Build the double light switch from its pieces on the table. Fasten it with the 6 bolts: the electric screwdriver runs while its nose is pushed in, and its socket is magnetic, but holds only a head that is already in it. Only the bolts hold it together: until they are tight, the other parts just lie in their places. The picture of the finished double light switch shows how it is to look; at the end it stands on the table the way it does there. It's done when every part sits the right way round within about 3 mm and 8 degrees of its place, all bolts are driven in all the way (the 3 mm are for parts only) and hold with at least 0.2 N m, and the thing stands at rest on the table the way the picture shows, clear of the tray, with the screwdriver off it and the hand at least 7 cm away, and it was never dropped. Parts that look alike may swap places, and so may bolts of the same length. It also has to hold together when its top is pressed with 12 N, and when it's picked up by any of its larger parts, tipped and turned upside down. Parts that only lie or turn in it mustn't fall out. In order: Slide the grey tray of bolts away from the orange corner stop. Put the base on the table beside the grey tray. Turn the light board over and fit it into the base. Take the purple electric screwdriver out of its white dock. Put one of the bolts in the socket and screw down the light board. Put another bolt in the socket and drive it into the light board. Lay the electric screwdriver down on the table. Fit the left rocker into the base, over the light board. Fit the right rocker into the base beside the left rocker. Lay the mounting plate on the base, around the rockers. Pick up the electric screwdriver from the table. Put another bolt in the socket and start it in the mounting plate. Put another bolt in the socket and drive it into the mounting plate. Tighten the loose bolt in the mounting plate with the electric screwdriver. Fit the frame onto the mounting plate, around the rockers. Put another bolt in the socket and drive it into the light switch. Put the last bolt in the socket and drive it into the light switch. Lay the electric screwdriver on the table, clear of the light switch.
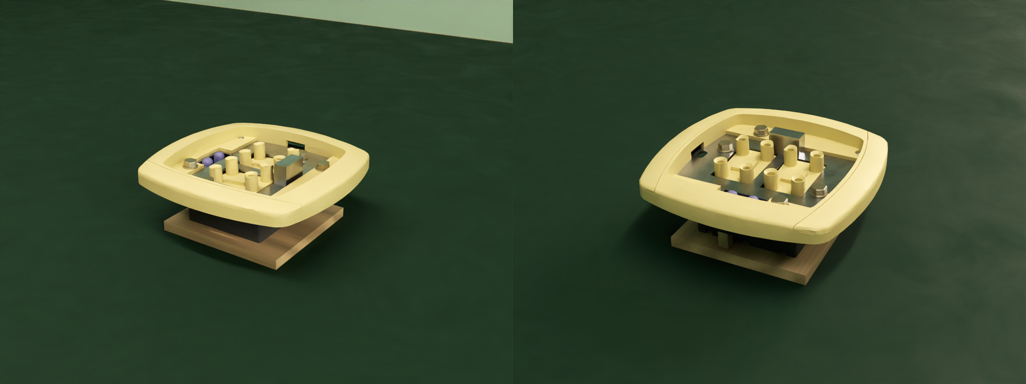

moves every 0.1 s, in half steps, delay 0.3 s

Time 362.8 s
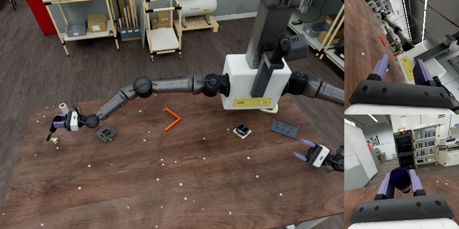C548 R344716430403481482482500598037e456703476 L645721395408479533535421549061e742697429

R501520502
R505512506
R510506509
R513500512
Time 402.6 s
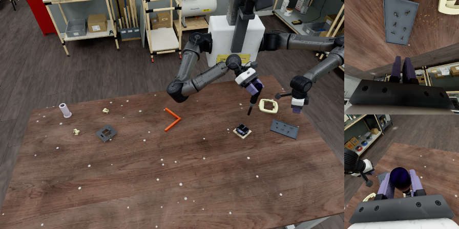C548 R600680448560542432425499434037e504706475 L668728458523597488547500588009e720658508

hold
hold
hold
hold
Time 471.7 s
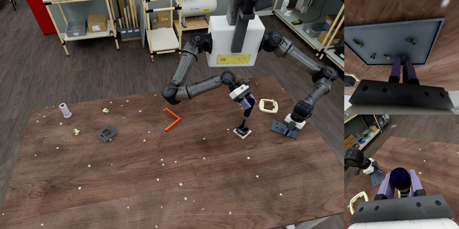C548 R597702445560542432425499434037e495719483 L662762442483597482573500432010e723714514

hold
hold
hold
hold
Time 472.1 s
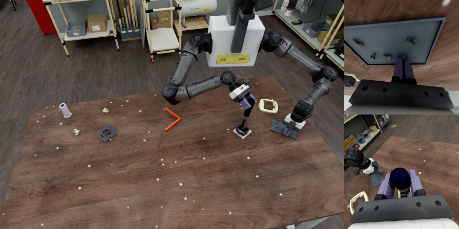C548 R596702445560542432425499434037e495719483 L662762442483597482573500432003e723714514

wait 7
R512498501 L501496498
R526496505 L501488498
R541496508 L498474499502496501500
R556496508 L496460501508492500500
R562496510e564506481 L486456498521482500500
R559494511499500498500 L478458498532472499500
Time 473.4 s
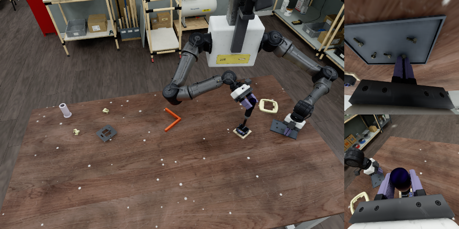C548 R600701445560542432425499434037e500718481 L662760442483597482573501432003e723713514

R557496510 L469468499542466500500
R557496510 L463478500548460499500
R550496508 L461486499551456498500
R536496506 L461492499551456498500
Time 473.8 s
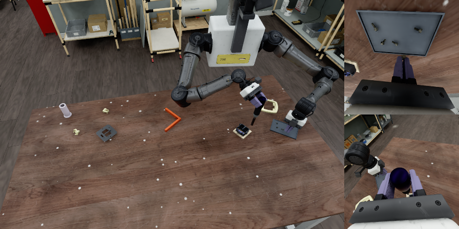C548 R613701447560541431425499434037e514719477 L659751442485599497583511446003e717711505

R518496503 L461492499550458500500
L459492498550458500500e452500463
L459494498548456499500e458486465
L459494496548456499500
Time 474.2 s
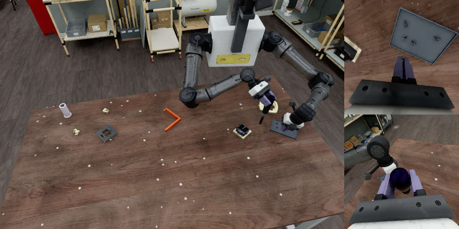C548 R623700449560541432425499434037e522718475 L651749442481594529595525483003e705712495

L459498496550458500500
L457504496550458500500
L457514496548458499500
L457524496546458499500e467526490
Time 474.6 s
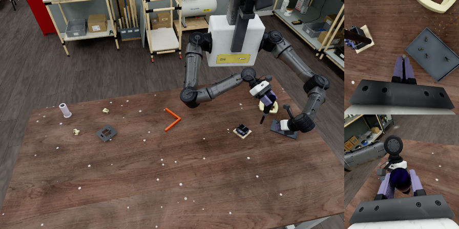C548 R623700449560541432425499434037e522718475 L641748442465575556593522529003e696712488

L460528503540464499500
L463528512532474499500
L467520520518484501500
L473512521508492500500
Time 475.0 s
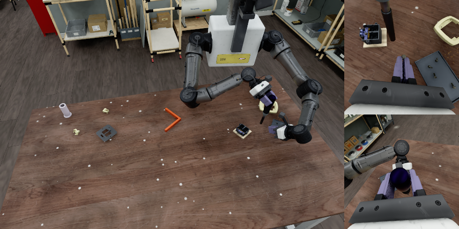C548 R623700449560541432425499434037e522718475 L633751442449557565581507558003e689718486

R500500500 L482504518
L490502512
L494500505
hold
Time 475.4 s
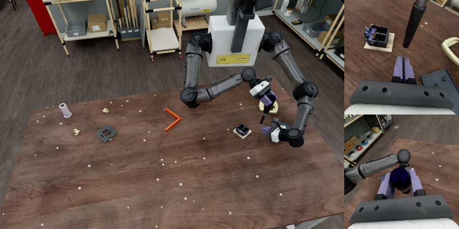C548 R623700449560541432425499434037e522718475 L626755447442548566575499567003e689722488

R500498500
hold
hold
hold
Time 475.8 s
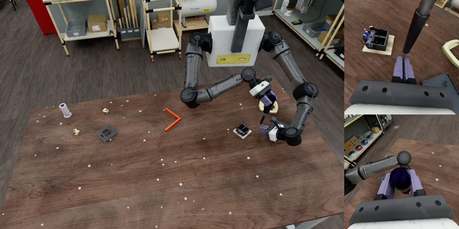C548 R623700449560541432425499434037e522718475 L625755448442549566575499566003e689722489

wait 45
L500496500
L499494504
L496490505501500502500
L497486503
L498486501
L499490502
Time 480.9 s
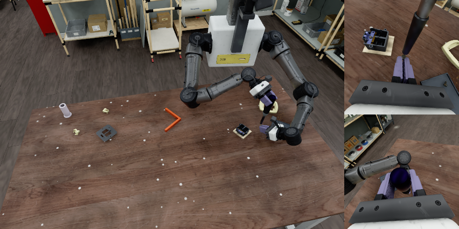C548 R623700449560541432425499434037e522718475 L624754449442548566575499566003e689722489

L500492500
L500492500
L500492500502490501500
L500494500501478502500
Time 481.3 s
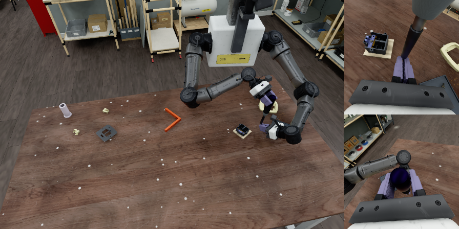C548 R623700449560541432425499434037e522718475 L624752449442548566575500566003e690722489

L502496501501470502500
L503496503502468501500
L504496501500466500500
L502496499499466502500
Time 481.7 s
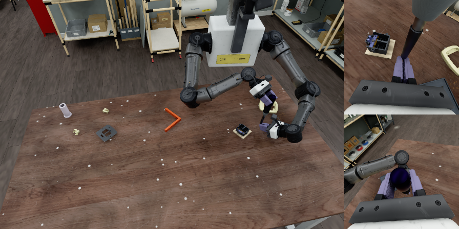C548 R623700449560541432425499433037e522718475 L624751449435548559567500574003e695723492

L501496498501468502500e539500530
R500504500499502502500 L500498500501468502500
L500496500499468502500
L499496502500468500500
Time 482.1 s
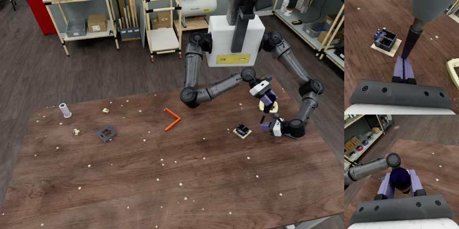C548 R623700449561541432425500434037e522718475 L624751450422548541546499589002e704724499

L501498504500468500500
L503500503499468502500
L504498501499468502500
L504498501500466500500
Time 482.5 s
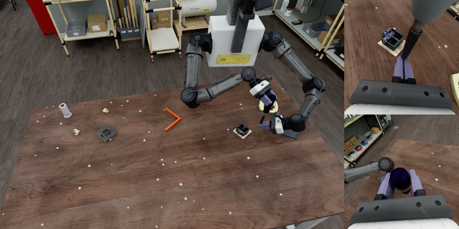C548 R623700449560541431425499434037e522718475 L624751451415548521524499597003e712724506

L502500501502466501500
L500500500502468501500
L501500498500468500500
L501500498498468499500
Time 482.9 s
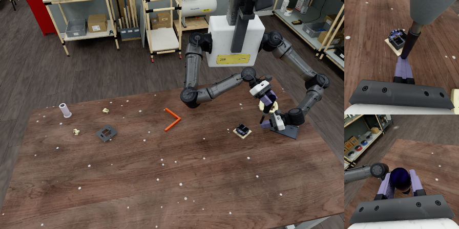C548 R623700449560541431425499434037e522718475 L624751451412548499499500600000e718723513

L500500500499480502500
L499498502499498502500
L500498500500510500500
L499498498500512500500
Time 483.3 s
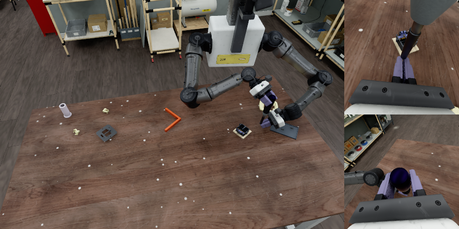C548 R623700449560541431425499434037e522718475 L623751452415548479476500597003e721721516

hold
L500498500500502500500
hold
hold
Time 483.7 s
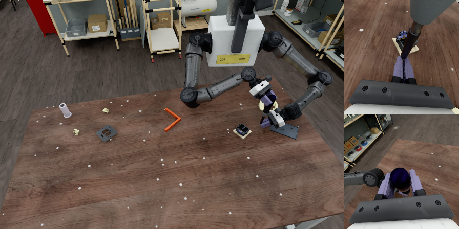C548 R623700449559541431425498434037e522718475 L623751451413547483481500598003e720722516

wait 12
L500500500500500500514
L500500500500500500509
hold
hold
L501500498
hold
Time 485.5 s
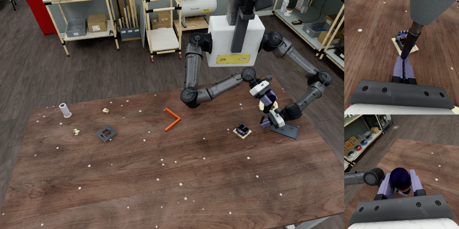C548 R623700449560541431425499434037e522718475 L623751452414547484481500598003e720722516

hold
R494498498
R487496496 L502500501
R468496497
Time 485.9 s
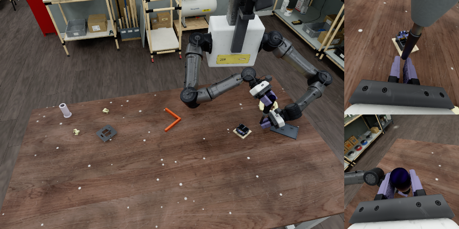C548 R623700449560541431425499434037e522718475 L623751452413547483481500598012e720722515

R445496496e447506512 L502500501
R424498497 L502500501
R413498500 L502500501
R413500500 L498496501500502500500
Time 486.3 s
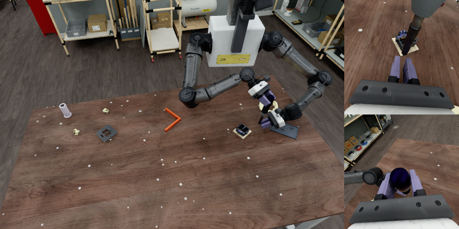C548 R618700449560541431425499434037e515719476 L624751452413547483481500598012e721722516

R416502501 L491492504500506500500
R437512500e436510533 L477482508500512500500e491492481
R467524499 L463474514501518498500
R490528497 L463474514501518498500
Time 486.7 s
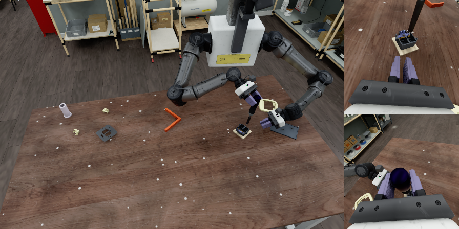C548 R597700449560541431425499434037e496718482 L623750452413547485483500599012e720722515

R500522500 L470478510501514498500
R499512502 L481486507501508498500
L493494504500504500500
L500500500
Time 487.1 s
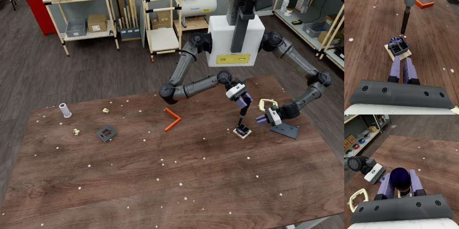C548 R593705449560541431425499434037e492722486 L617746455413548495494499600012e717720510

hold
R501498498
hold
hold
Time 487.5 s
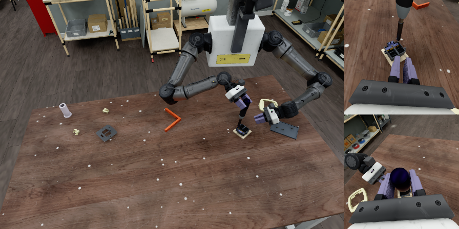C548 R593706449560541431425499434037e491722487 L615745456413549497497499600012e716720509

hold
hold
hold
hold
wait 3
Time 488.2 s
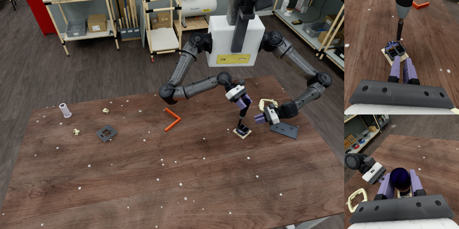C548 R593706449560541431425499434037e491722487 L615745455413548497497499600012e716720509

hold
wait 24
R500502500
R500504500
R500508500
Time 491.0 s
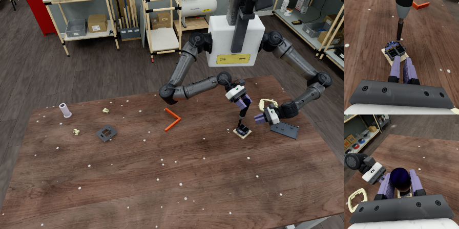C548 R593706449560541431425499434037e491722487 L615745455413548497497499600012e716720509

R500512500
R500510500
R500508500
R498506499
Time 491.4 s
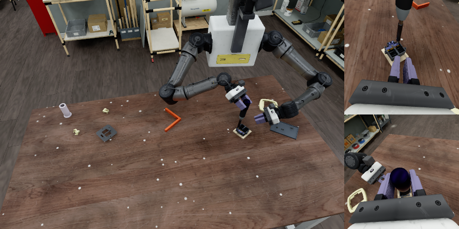C548 R593708449560541431425499434037e491723487 L615745455413548497497499600012e716720509

R498504499
hold
R500500500
hold
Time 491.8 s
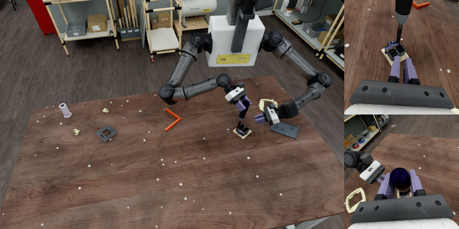C548 R593710449560541431425499434037e491724488 L615745455413548497497499600012e716720509

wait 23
R500498500
R500494500
R500490500
R501490498
R501496498
R501502498
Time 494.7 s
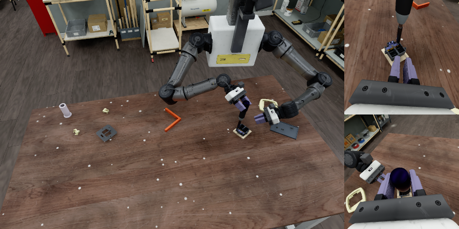C548 R593709449560541431425499434037e491724488 L615745455413548497497499600012e716720509

R500504500
R500504500
R500502500
R501502498
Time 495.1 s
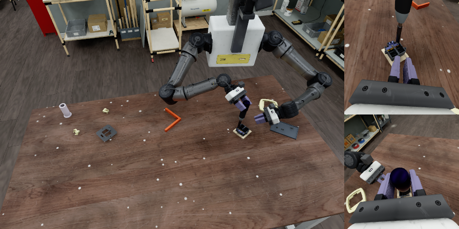C548 R593709448560541431425499434037e491724488 L615745455413548497497499600012e716720509

R500502500
hold
R500500500
hold
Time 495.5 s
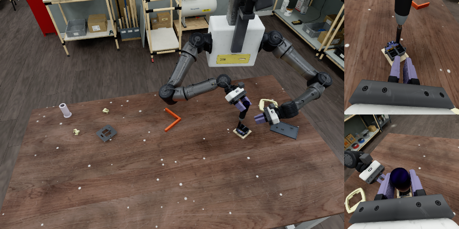C548 R593710448560541431425499434037e491724488 L615745455413548497497499600012e716720509

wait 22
L496500499500500500488
L482506497499500504500
L465512492499500510500
R498500499 L445518490499500518500
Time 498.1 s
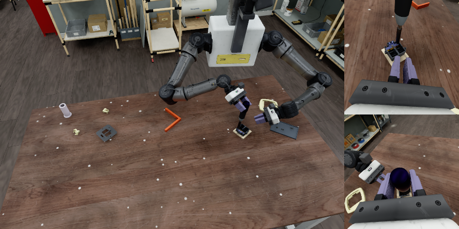C548 R593710448560541431425499434037e491725488 L615745455413548497497499600012e716720509

R498502499 L435522487498498520500
L448522491499498516500
R500500500 L472518496
R502502501 L490516497499500504500
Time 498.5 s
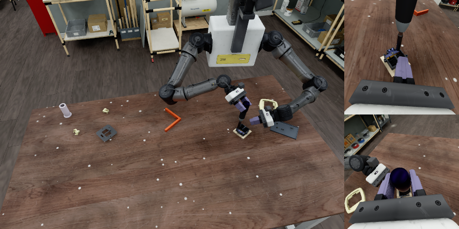C548 R593711448560541431425499434037e491725488 L604748453408538497497500600000e708729506

L499514498
R500500500 L500510500
R500500500 L500508500
R500504500
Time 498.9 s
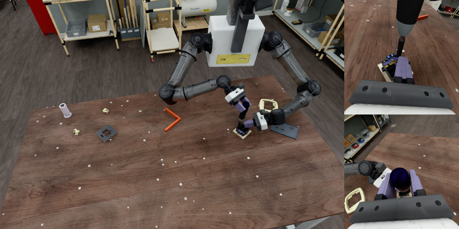C548 R593711448560541431425499434037e491725488 L600752453406534497496500600000e705733506

R500508500 L501510502502500499500
R500510500
R499512502
hold
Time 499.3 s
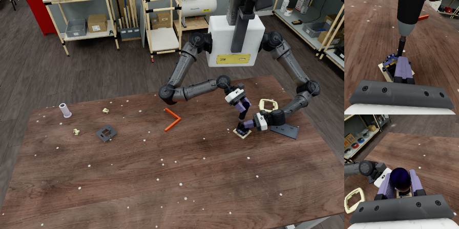C548 R593712448560541431425499434037e491725489 L600752452406533496496500600000e705733507

hold
hold
hold
R500508500
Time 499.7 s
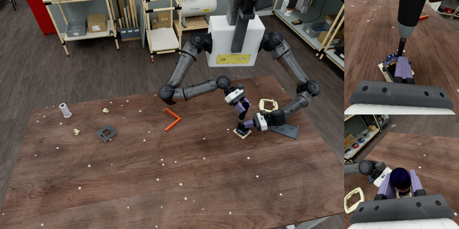C548 R593712448560541431425499434037e490726489 L600752452406533497496500600000e705734507

hold
hold
R500508500
hold
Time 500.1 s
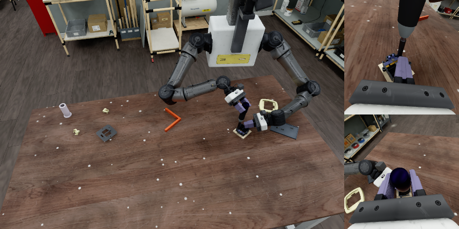C548 R593713448560541431425499434037e490726489 L600752452406533497496500600000e705734507

hold
hold
R502508501
hold
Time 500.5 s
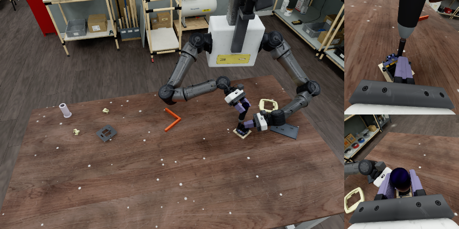C548 R593713448560541431425499434037e490726489 L600752452406533497496500600000e705734507

hold
hold
R500508500
hold
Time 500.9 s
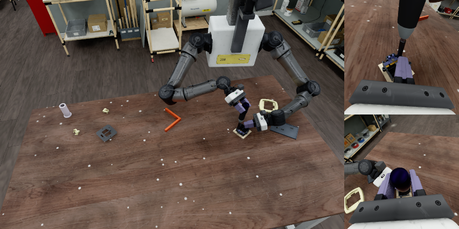C548 R593713448560541431425499434037e490726489 L600752452406533497496500600000e705734507

hold
hold
hold
R500508500
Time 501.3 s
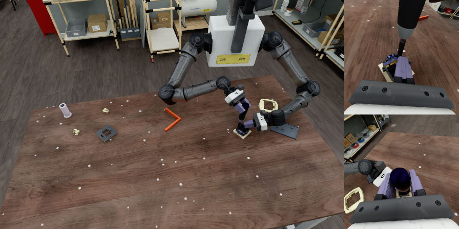C548 R593713448560541431425499434037e490726489 L600752452406533497496500600000e705734507

hold
hold
hold
hold
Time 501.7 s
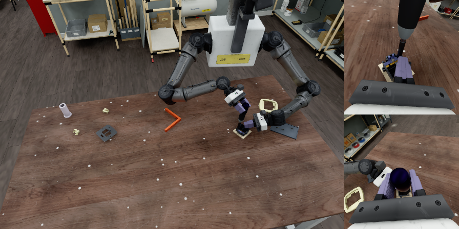C548 R593713448560541431425499434037e490726490 L600752452406533497496500600000e705734507

hold
R502508501
hold
hold
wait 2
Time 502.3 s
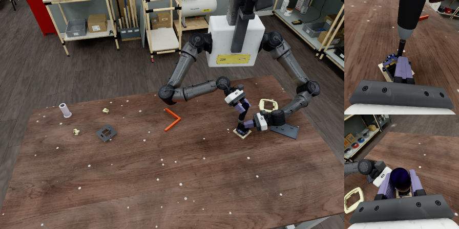C548 R593713448560541431425499434037e490726489 L600752452406533497496500600000e705734507

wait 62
R500506500
R500500500
R500494500
R500490500
